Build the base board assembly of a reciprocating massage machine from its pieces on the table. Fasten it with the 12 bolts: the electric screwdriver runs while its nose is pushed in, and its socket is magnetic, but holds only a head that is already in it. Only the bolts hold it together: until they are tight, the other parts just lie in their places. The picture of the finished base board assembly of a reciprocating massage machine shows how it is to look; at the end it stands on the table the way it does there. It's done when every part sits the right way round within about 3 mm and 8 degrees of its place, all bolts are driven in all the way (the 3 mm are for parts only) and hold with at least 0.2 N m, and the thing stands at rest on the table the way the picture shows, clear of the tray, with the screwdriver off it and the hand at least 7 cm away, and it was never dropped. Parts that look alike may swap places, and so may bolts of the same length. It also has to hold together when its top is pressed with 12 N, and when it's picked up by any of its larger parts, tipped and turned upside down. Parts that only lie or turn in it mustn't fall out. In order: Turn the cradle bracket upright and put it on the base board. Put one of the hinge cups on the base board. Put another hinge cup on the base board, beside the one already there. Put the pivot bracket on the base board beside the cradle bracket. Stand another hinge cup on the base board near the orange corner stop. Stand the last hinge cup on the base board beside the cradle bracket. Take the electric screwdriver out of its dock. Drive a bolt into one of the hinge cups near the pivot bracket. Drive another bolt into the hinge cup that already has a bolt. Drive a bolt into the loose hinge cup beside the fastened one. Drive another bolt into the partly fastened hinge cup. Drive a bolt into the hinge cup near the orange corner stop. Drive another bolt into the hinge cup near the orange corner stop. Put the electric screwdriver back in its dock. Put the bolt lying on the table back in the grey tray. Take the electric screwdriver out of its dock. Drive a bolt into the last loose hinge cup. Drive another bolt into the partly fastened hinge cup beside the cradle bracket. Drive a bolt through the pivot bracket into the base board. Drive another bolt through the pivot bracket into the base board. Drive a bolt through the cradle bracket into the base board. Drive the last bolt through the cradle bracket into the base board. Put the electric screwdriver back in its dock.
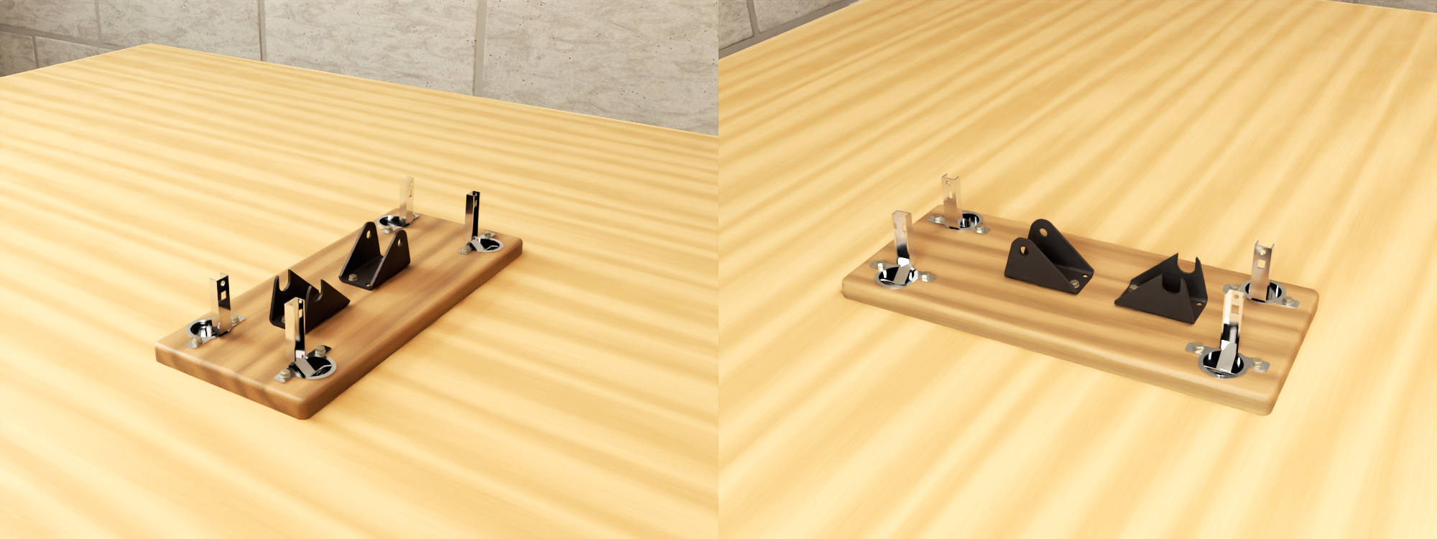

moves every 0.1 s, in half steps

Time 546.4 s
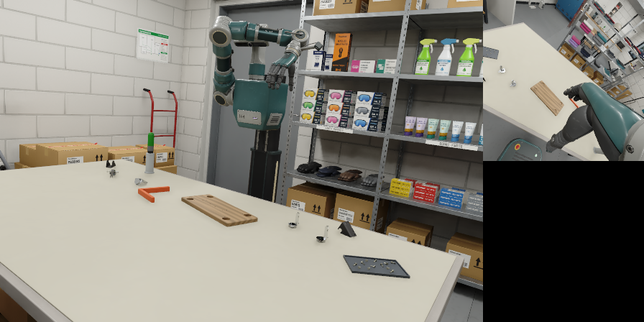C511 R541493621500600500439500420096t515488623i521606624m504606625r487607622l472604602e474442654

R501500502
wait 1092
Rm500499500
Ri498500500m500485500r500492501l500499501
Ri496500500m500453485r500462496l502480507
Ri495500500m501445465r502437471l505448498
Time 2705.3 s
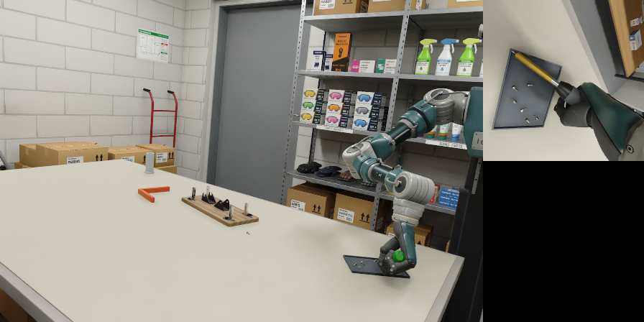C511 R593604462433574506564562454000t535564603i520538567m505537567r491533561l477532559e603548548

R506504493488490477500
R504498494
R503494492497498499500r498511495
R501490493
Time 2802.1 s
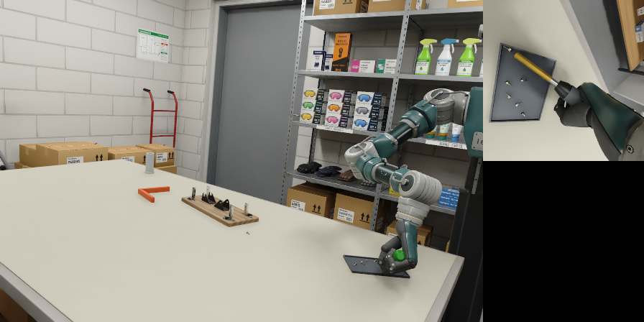C511 R591601460426566512554569453000t535564602i520538567m506537567r491534561l477533558e604547544

R502498506507506512500
R503498507506508515500
R506498508506508515500
R508498508506506508500
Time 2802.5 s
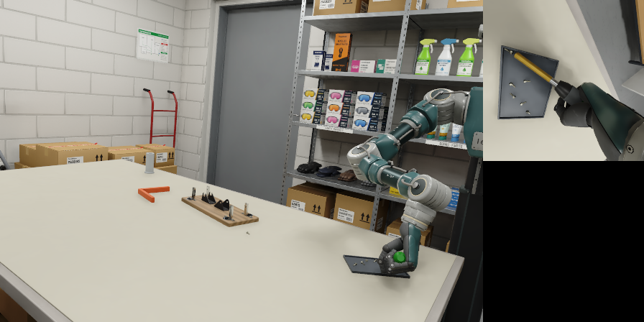C511 R591600462420557519544577454000t535564602i520538567m506537567r491534561l477533558e605547541

R507498506503502503500
R505498507
R503498507
R503498507i500508488
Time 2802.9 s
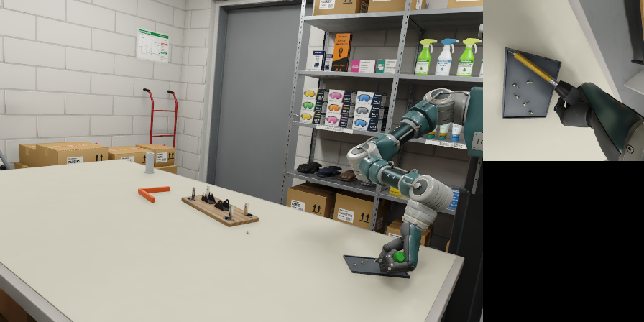C511 R591601463420556520543578454000t535564602i520538567m506537567r491534561l477533558e605547541

hold
R502498506
R502498506500502500500
R501494506505506511500
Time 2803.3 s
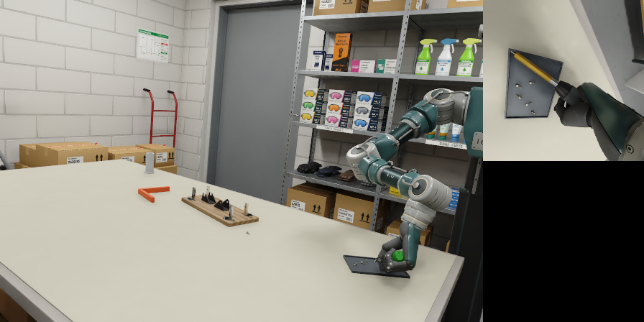C511 R591601464420556520543578454000t535564602i520538567m506537567r491534561l477533558e605547542

R501490506511512526500
R503486507514516533500
R505486507513514529500
R505496502501504508500r498511496
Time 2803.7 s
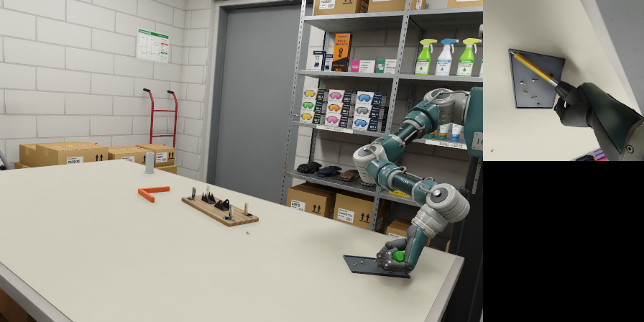C511 R591597466413536533521589459000t535564602i520538567m506537567r491534561l477533558e608547536

R504506498491492484500i501508489
R505510496485486469500m499508494
R506512493484484468500
R506512493484484468500
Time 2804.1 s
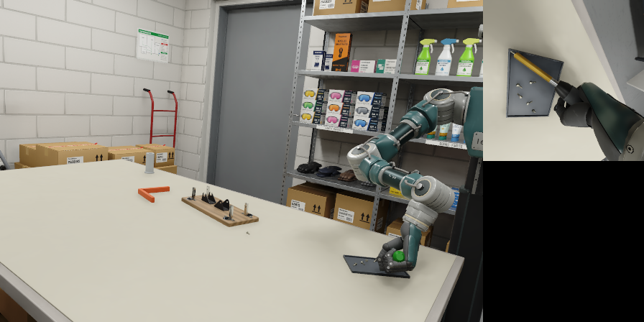C511 R591601464420556520543578454000t535564602i520538567m505537567r490534561l477533558e605548542

R508510492484484468500
R508510492484484468500
R508508494485486469500
R504500498494498492500m500507493
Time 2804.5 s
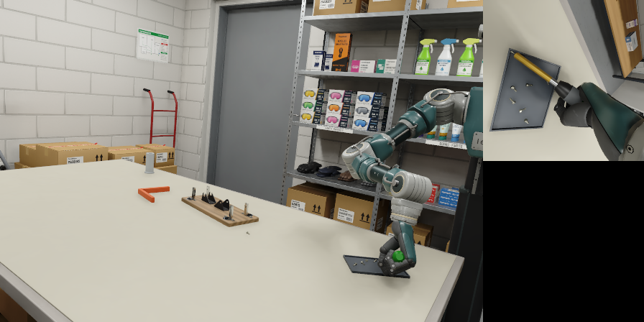C511 R593603462433574506563561453000t535564602i520538567m505537567r490534561l477533558e603548548

R500492504507510517500r499511495l501507491
R501488506513514529500
R499486507514516533500
R499484509515516535500
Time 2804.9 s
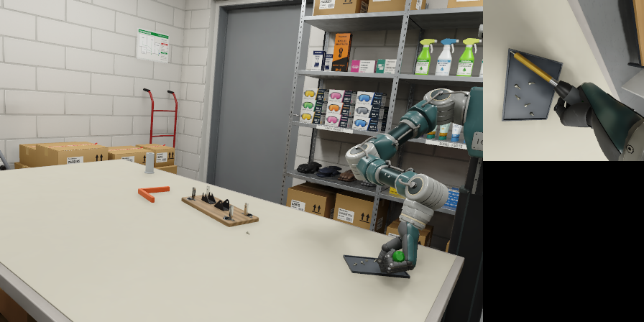C511 R591601464420557520544577454000t535564602i520538567m505537567r491534561l478533558e605548543

R501484508513518536500
R501484508512518534500
R502484506513516531500
R503488501509510522500
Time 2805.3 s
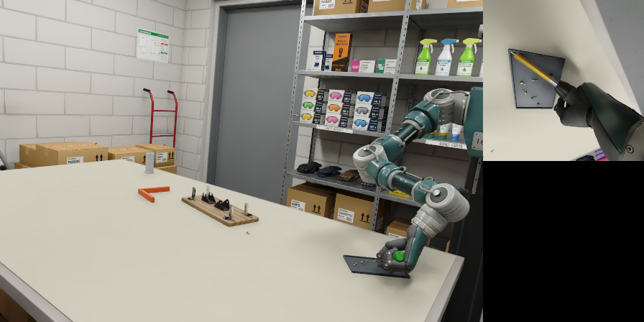C511 R591597466413535534520589459000t535564602i520538567m505537567r491534561l478533558e608547536

R503492497
R502492495m500507493
R499490494
R498488490
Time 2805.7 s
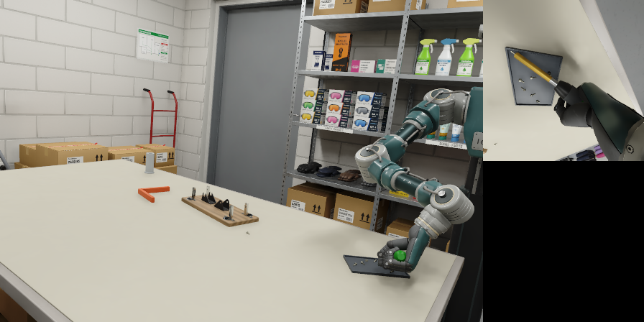C511 R590596465412533535517590459000t535564602i520538567m505537567r491534561l478533558e609547533

R497490488
R498494490l500507491
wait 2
R503496501
hold
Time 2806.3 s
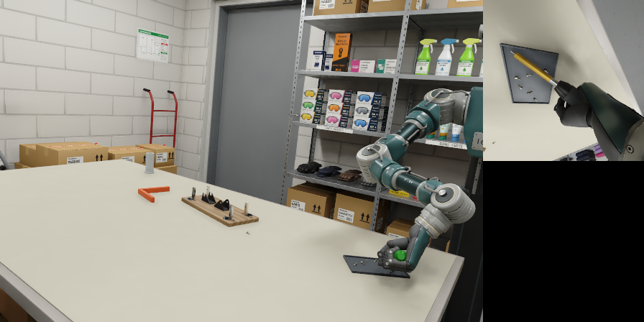C511 R590595463412533535517590459000t535564602i520538567m505537567r491534561l477533558e609546532

hold
hold
hold
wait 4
Rm501508493l500506490
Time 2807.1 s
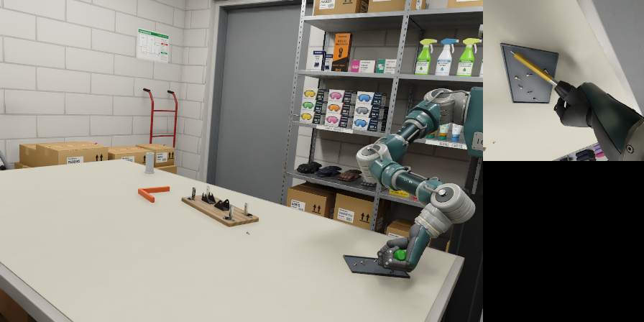C511 R590595463412533535517590459000t535564602i520538567m506537567r491534561l477533558e609546532

Ri500508489
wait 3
Rm499508494
hold
Rl501507491
hold
Ri501508489
Rm500507493r498511496
hold
hold
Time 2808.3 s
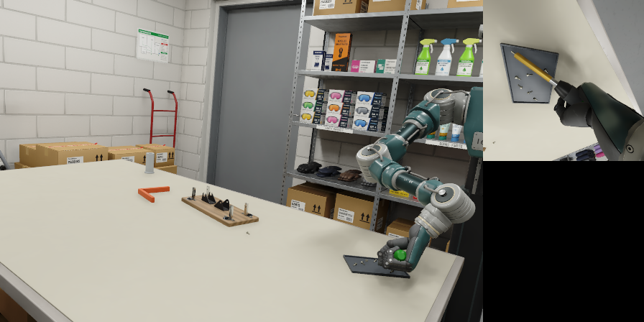C511 R590595463412533535517590459000t535564602i520538567m506537567r490534561l478533558e609546532

Rr499511496
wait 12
Rl500507492
hold
hold
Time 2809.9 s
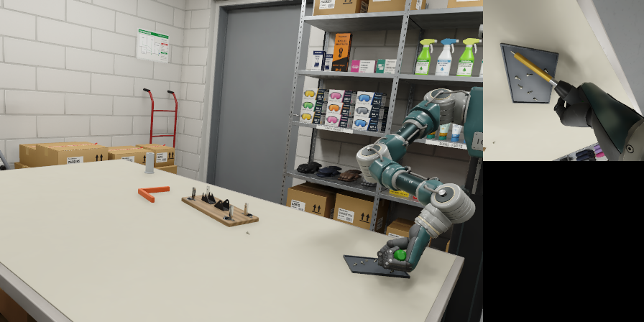C511 R590595463412533535517590459000t535564602i520538567m506537567r491534561l478533558e609546532

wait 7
Rl500507491
hold
hold
Rr498511496
hold
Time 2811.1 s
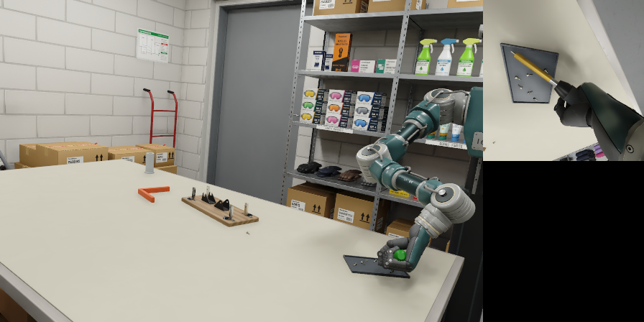C511 R590595463412533535517590459000t535564602i520538567m506537567r490534561l477533558e609546532

hold
hold
hold
Rl501507491
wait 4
Rm499508493
hold
Rr499511495
hold
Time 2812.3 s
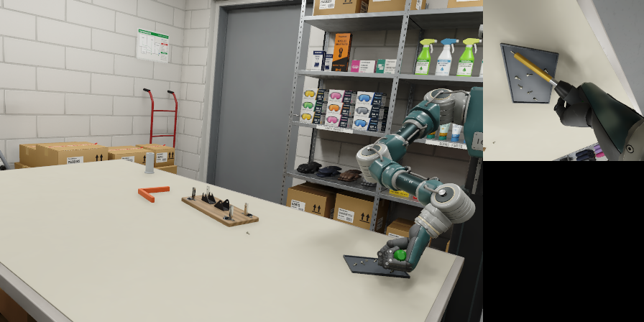C511 R590595463412533535517590459000t535564602i520538567m505537567r490534561l478533558e609546532

hold
hold
hold
hold
Rl500506490
Rm500508493
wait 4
Rr499511496
hold
Ri500508489m500508493
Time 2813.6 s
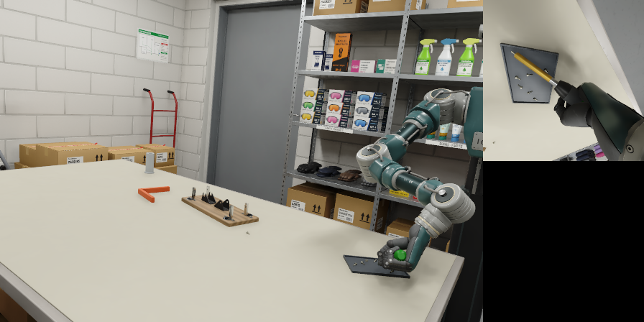C511 R590595463412533535517590459000t535564602i520538567m505537567r491534561l477533558e609546532

hold
hold
Rl501507491
hold
hold
hold
Rr498511496
hold
Ri501508489
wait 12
Rl500507492
hold
hold
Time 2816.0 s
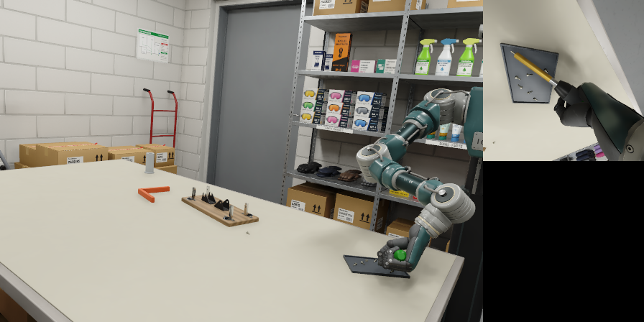C511 R590595463412533535517590459000t535564602i520538567m505537567r490534561l477533558e609546532

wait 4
Rl500507491
Rm501507493
hold
hold
Rr499511495
hold
Rm499507493
hold
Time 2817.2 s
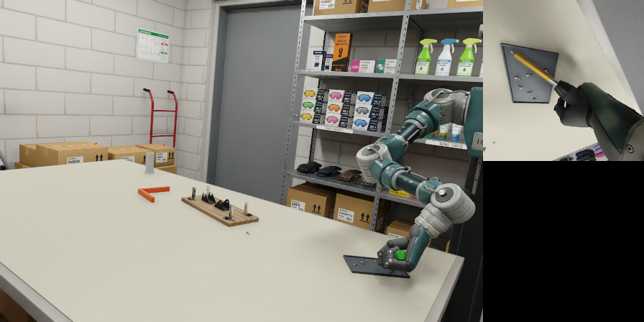C511 R590595463412533535517590459000t535564602i520538567m505537567r491534561l477533558e609546532

hold
hold
hold
hold
hold
Rl501507490
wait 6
Rl500507491
hold
Rr498511496
hold
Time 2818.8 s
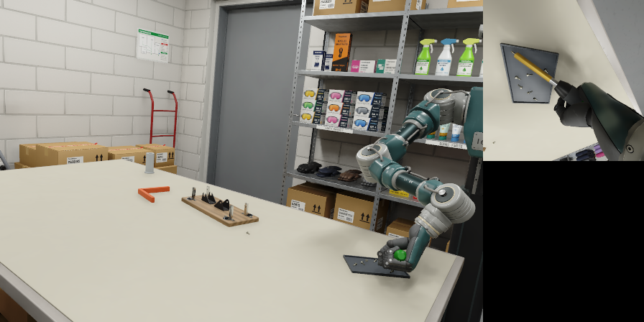C511 R590595463412533535517590459000t535564602i520538567m505537567r491534561l478533558e609546532

hold
Rm500508494
Rr499511496
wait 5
Rm500507493
hold
hold
hold
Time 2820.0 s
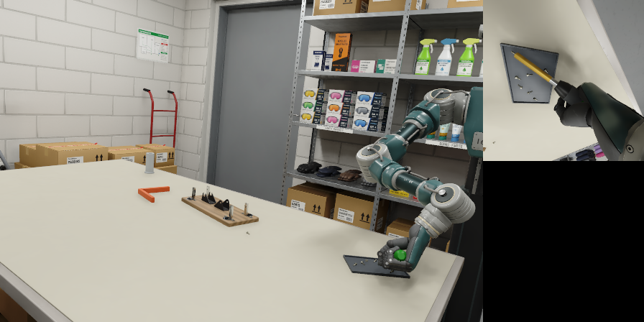C511 R590595463412533535517590459000t535564602i520538567m506537567r491534561l478533558e609546532

hold
hold
hold
hold
Ri500508489
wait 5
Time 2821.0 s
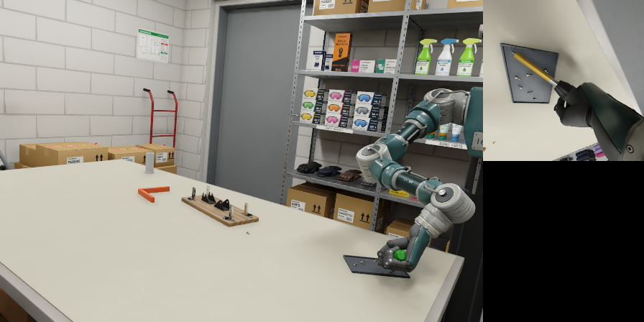C511 R590595463412533535517590459000t535564602i520538567m506537567r491534561l478533558e609546532

hold
hold
Ri501508489
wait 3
Rm499507493
Rl500507492
hold
Rr498511496
hold
hold
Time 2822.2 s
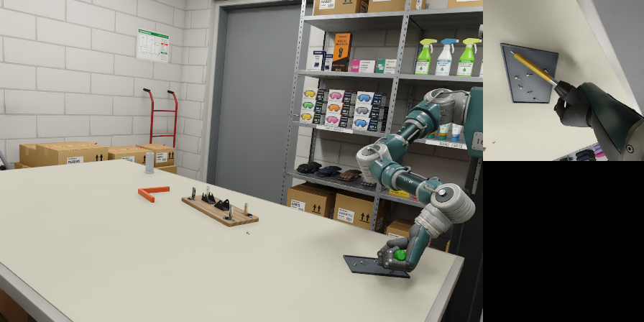C511 R590595463412533535517590459000t535564602i520538567m505537567r490534561l477533558e609546532

Rl501507491
hold
hold
Rm500507493
Rr499511495
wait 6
Rm500508493
Rl500506491
hold
hold
hold
hold
hold
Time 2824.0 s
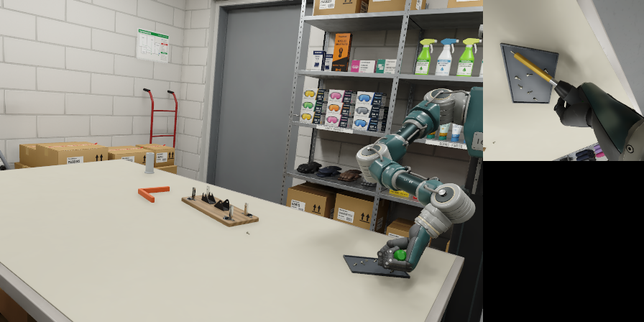C511 R590595463412533535517590459000t535564602i520538567m505537567r491534561l477533558e609546532

Rl500507490
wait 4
Rl501507491
hold
hold
R503492501
R503484503499500503500
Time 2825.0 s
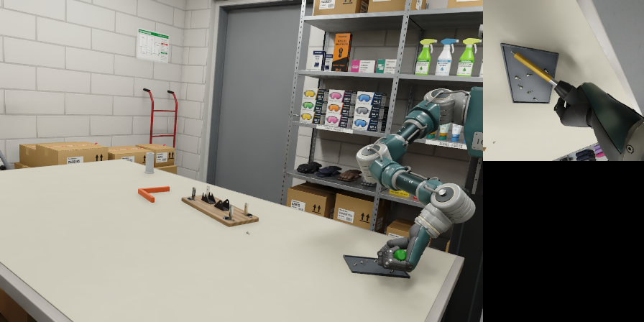C511 R590594463412533535517590459000t535564602i520538567m505537567r491534561l478533558e609546532

R504468505496502506500
R501454508493502509500
R486448519493502514500
R470452532492504517500
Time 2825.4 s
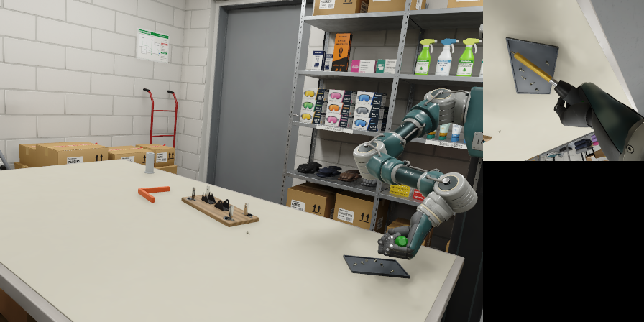C511 R589587465411529534512589456000t535564602i520538567m505537567r491534561l478533558e606544534

R454458546488506518500e463478546
R441462555489506520500r498511496
R434464560490506522500
R437466561487506521500
